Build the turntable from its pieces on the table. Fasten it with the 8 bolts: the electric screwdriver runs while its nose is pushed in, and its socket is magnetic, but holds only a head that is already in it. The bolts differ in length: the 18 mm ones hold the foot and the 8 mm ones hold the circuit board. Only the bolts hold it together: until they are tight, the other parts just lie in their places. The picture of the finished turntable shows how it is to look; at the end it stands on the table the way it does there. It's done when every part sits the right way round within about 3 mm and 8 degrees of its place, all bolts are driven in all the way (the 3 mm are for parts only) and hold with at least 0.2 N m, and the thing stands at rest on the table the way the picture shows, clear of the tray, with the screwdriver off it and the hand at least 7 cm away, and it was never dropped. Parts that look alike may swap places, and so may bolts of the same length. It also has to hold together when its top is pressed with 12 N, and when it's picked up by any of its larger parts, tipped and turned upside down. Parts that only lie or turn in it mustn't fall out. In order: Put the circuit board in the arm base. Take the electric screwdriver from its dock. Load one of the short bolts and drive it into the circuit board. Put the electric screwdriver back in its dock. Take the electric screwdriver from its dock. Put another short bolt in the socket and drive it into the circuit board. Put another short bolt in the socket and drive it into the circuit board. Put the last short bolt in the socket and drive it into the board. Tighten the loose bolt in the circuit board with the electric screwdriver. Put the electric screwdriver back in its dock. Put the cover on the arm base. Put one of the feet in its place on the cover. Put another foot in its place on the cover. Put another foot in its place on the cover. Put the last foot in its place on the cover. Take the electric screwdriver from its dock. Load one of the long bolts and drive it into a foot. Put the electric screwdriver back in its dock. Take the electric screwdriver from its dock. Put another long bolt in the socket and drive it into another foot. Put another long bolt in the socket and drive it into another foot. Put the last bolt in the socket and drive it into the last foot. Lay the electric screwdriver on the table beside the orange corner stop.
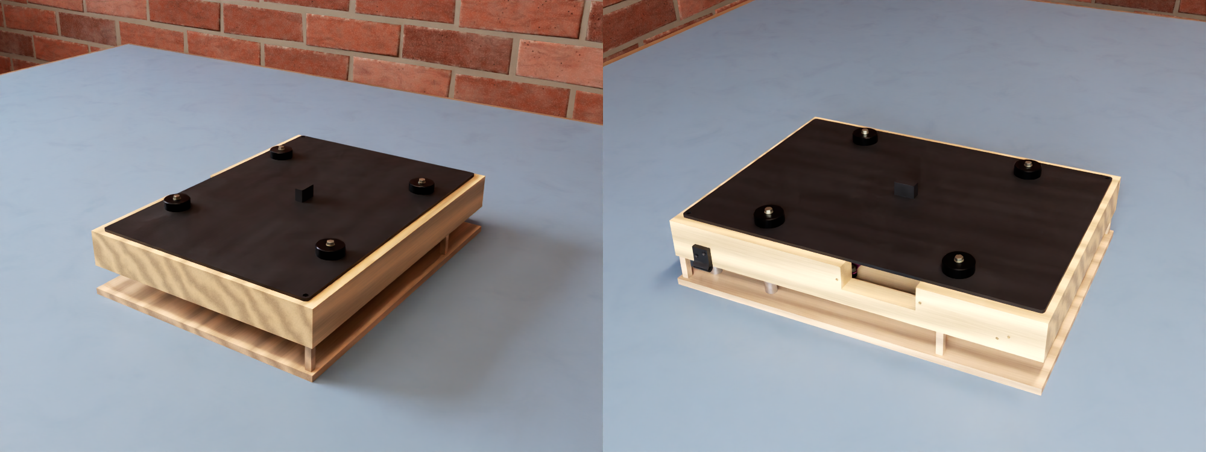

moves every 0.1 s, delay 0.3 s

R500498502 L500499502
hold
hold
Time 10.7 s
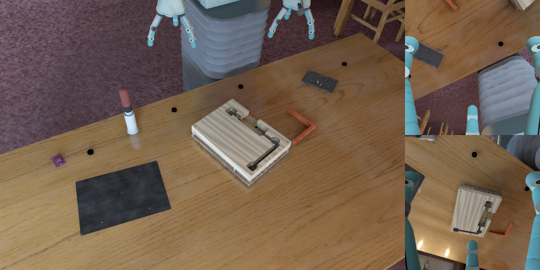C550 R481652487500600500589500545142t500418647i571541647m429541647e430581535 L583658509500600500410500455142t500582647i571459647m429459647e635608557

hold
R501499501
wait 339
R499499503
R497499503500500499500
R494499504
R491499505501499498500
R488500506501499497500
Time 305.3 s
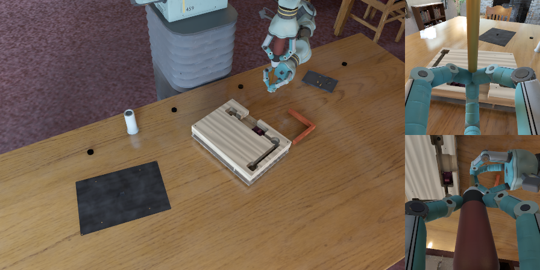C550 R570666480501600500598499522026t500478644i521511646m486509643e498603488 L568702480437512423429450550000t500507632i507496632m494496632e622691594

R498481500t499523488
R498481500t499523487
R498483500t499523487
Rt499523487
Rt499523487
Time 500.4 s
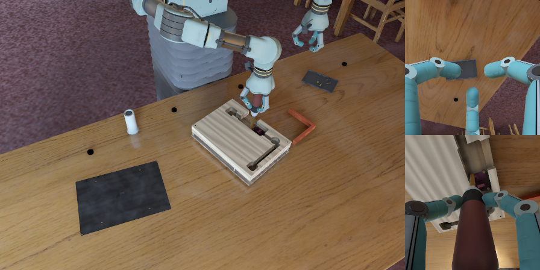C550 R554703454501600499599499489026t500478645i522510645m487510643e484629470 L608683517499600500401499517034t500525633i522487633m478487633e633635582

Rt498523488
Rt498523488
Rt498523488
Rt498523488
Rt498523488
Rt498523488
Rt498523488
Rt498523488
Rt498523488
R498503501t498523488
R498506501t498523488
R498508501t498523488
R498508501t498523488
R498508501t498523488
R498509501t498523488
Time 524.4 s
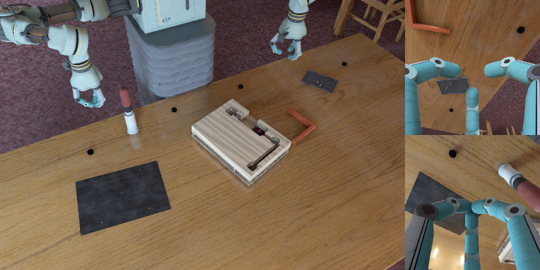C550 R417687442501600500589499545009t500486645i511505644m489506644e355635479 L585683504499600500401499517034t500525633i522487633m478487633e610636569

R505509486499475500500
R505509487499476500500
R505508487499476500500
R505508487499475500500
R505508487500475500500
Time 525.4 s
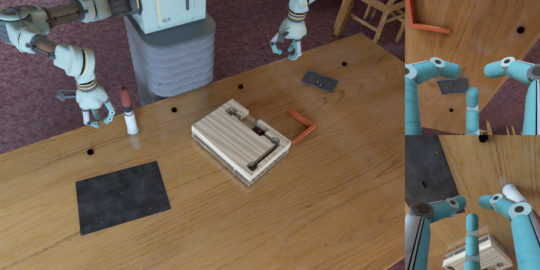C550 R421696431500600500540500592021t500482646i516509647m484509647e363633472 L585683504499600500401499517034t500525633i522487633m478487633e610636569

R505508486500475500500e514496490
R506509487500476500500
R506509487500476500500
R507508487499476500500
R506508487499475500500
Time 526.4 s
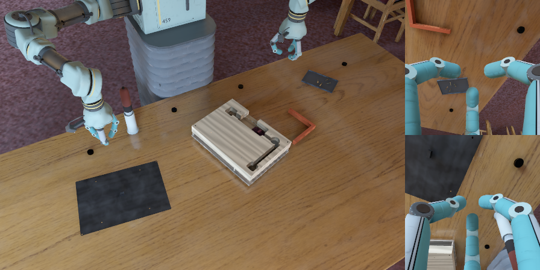C550 R425704419499600500472500596021t500482646i516509647m484509647e372631465 L585683504499600500401499517034t500525633i522487633m478487633e610636569

R506509487499476500500
R506509487499476500500
R505509487500475500500
R505509487500475500500
R505508486500475500500
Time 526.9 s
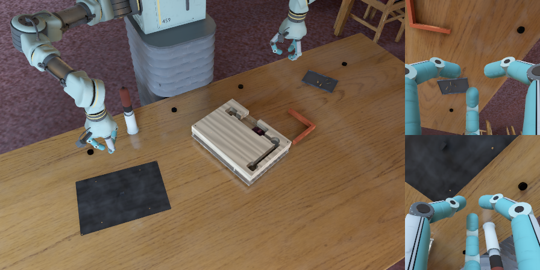C550 R427708414500600500441500581021t500482646i516509647m484509647e378633461 L585683504499600500401499517034t500525633i522487633m478487633e610636569

R505508486499475500500
R505507486499475500500
R505508486500475500500
R505508486500476500500
R504509486500476500500
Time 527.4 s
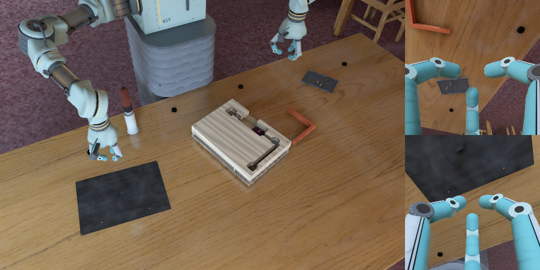C550 R429712408499600500417499555021t500482646i516509647m484509647e383634458 L585683504499600500401499517034t500525633i522487633m478487633e610636569

R505509487500476499500e519504491
R504508487499475499500
R505508487499475500500
R505509487499475500500
R505509488500476500500
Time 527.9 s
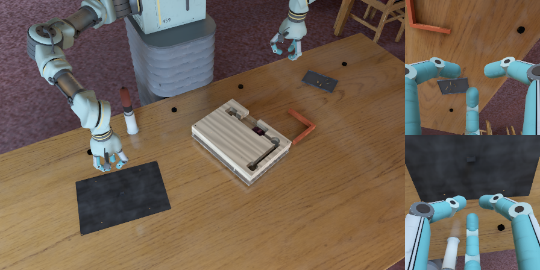C550 R431716401499600500403499524021t500482646i516509647m484509647e389636455 L585683504499600500401499517034t500525633i522487633m478487633e610636569

R505508488500478500500
R504507489500480500500
R504506491499483500500
R503505493499486500500
R503503495499489500500
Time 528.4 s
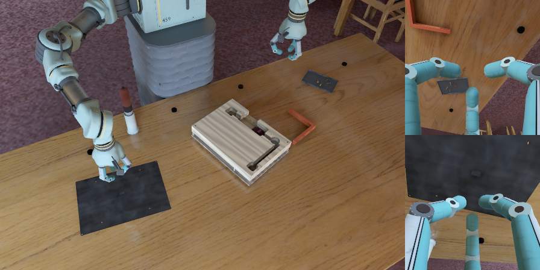C550 R433720396500600500400500490021t500482646i516509647m484509647e396638452 L585683504499600500401499517034t500525633i522487633m478487633e610636569

R502502496500492500500
R501500498500495500500
hold
hold
hold
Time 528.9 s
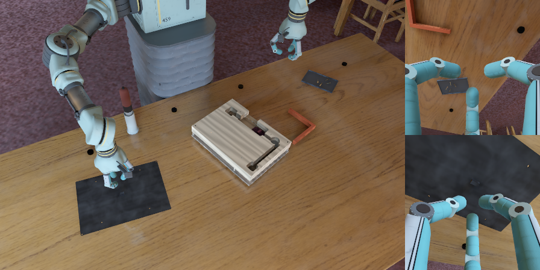C550 R434722392500600499404499471021t500482646i516509647m484509647e400641450 L585683504499600500401499517034t500525633i522487633m478487633e610636569

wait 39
R500501501
R500509501
R500519500
R500530500
R500535499
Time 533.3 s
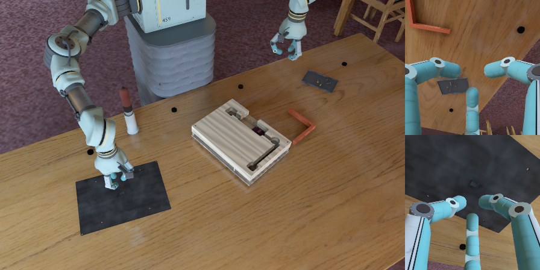C550 R435723392499600499405499469021t500482646i516509647m484509647e401641450 L585683504499600500401499517034t500525633i522487633m478487633e610636569

R499536499
R499532500
R499526500
R499520501
R499515501
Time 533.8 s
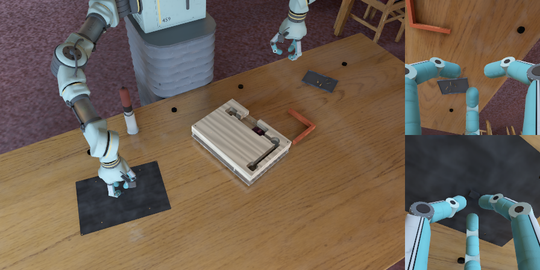C550 R435734391499600500405499469021t500482646i516509647m484509647e404648449 L585683504499600500401499517034t500525633i522487633m478487633e610636569

R500510501
R500506501
hold
R500499502
hold
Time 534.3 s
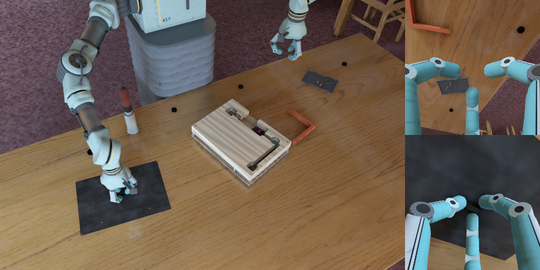C550 R434743391499600500405499469021t500482646i516509647m484509647e406655449 L585683504499600500401499517034t500525633i522487633m478487633e610636569

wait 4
Ri499500500m500499500
Rt500504500i495498500m504497500
R500498501
Rt500504500i495497500m505497500
Rt500504501i495497500m505497500
Rt500504501i495497500m505497500
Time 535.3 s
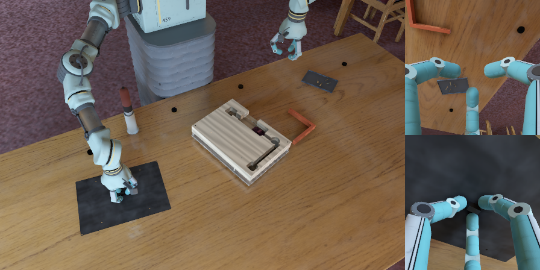C550 R435744391499600499405499469017t500483646i514508647m485508647e406655449 L585683504499600500401499517034t500525633i522487633m478487633e610636569

Rt500503500i495497500m501500500
Rt500503498i497498498m504498498
Rt500506496i493496495m508496495
Rt500507496i491495494m511494494
hold
Ri492497496
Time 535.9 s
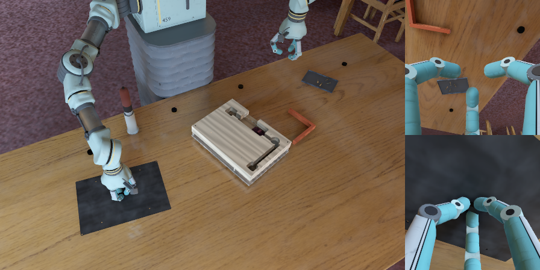C550 R435743391500600500405499469009t500487648i510506648m489506648e407655449 L585683504499600500401499517034t500525633i522487633m478487633e610636569

hold
Rm509496495
Ri491497495
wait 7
Rm510497495
hold
hold
hold
L500499501500499500500t500504500i504498500m496498500
R500497502i491497496 L500499501500496500500t500509503i511494506m489494506
R500496502 L500500500500492500500t500505502i503498500m497498500
R499495502t500505498 L499500499500486500500t500506503i508496506m492495506
R499495502i490497495 L499500499500482500500t500505504i505497505m495497505
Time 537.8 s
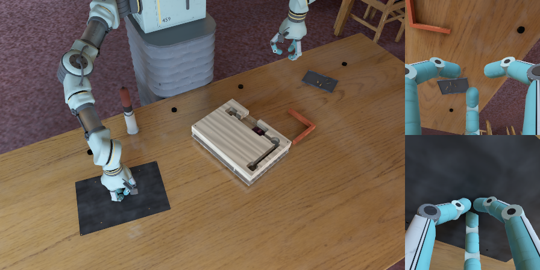C550 R435744390500600500405499469006t500489646i509505646m490505647e407655449 L585683504499600500401499517035t500526633i522487633m478487633e610636569

R499495501 L499500499500478500500t500515511i513493511m487492511
R500495501 L500501499500476500500t500522510i517490508m483490508
R500495501 L500501498500475500500t500523506i521488505m479488505
R500495502 L500502498500475500500t500524502i523486502m477487502
R500495502 L500501498500475500500t500527500i524486500m476486500
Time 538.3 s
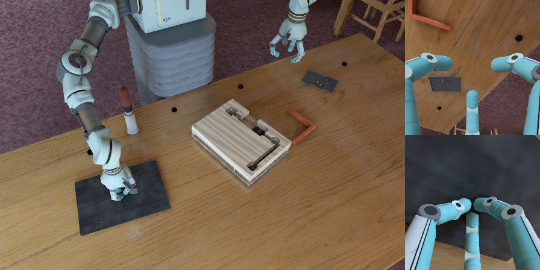C550 R435743391500600499405499469006t500489646i509505647m490505647e406654449 L585683504499600500400499498062t500538640i534480641m466480641e610636569

R499495502 L499501498500475499500t500519501i518489500m482490500
R499494502 L499501498500475499500t500510500i510494499m490494499
R499493502t500504498 L499501498500475499500t500505500
R499492502 L499501498499475500500t500503499
R499491502 L499501498499475500500
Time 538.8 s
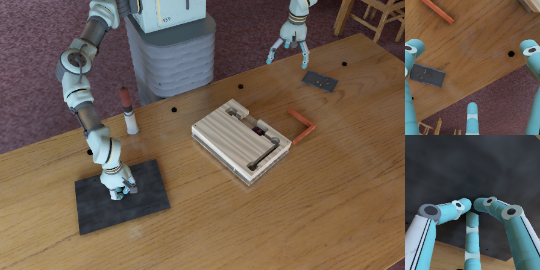C550 R435742390500600500405499469006t500489646i509505647m490505647e406654449 L585684502499600500407499464140t500577647i568461647m432461647e610638567

R499491502 L499501498500475500500
R500491502 L499500498500475500500
R500491502m510497495 L499500498500475500500
R500490501 L500501498500475500500
R500489501 L500501498500475500500
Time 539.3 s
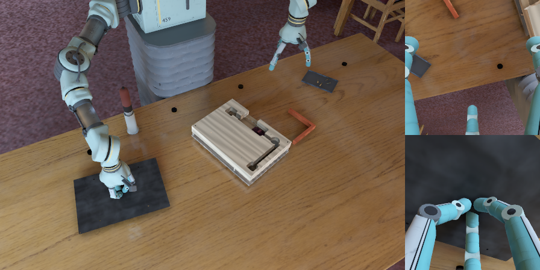C550 R434740391500600499405499469006t500489646i509505647m490505647e405652449 L585685501500600499423499437142t500582647i571459647m429459647e610640566

R500488501 L500501498500475500500e499510493
R500488501 L500501498500475500500
R500488501 L500501499500475500500
R500488502 L500501499500475500500
R500488502 L500501499500475500500
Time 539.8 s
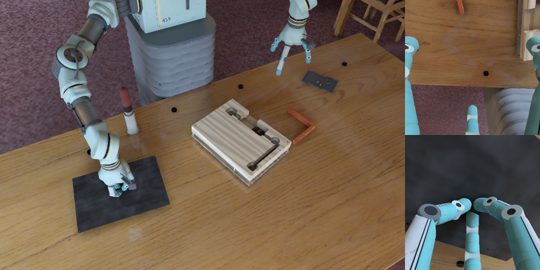C550 R435736391500600499405499469006t500489646i509505647m490506647e404650449 L585686499500600500453500412142t500582646i571459646m429459647e609642564

R500488502i489497494 L499501498500475500500
R500488502 L499501498500475500500
R500488502 L499501498500475500500
R500488501i490498495 L500501498500475499500
R500488501t500503498 L500501498500475499500
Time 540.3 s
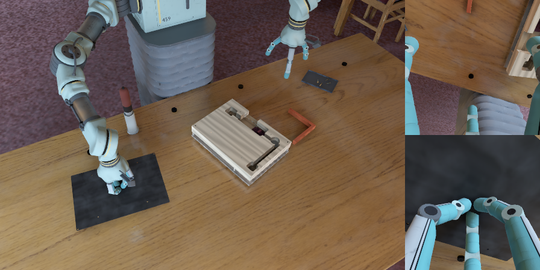C550 R435732391500600499405499469006t500489646i509505646m490506647e403647449 L585687498500600500486500401142t500582646i571459646m429459647e609646563

R500489502 L500501498500475500500
R500489502 L500500498500475500500
R499490502 L500500498499475500500e499502495
R499490502t500503499 L499501498500475500500
R499490502 L499501499500475500500
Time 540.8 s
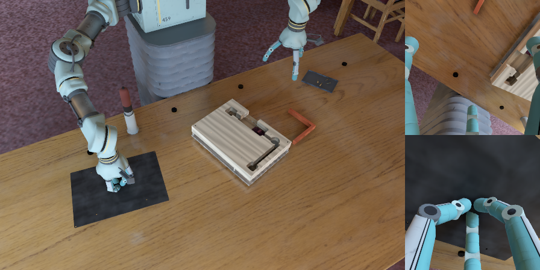C550 R435728390500600499405499469006t500489646i509506646m490506647e403645449 L585688497500600500521500402142t500582646i571459646m429459647e609648561

R499490502 L499501498500475500500e499500495
R499490501 L499501498500475500500
R499491501 L499501498500475500500
R499491501 L500501498500475500500
R500492501 L500501498500475500500
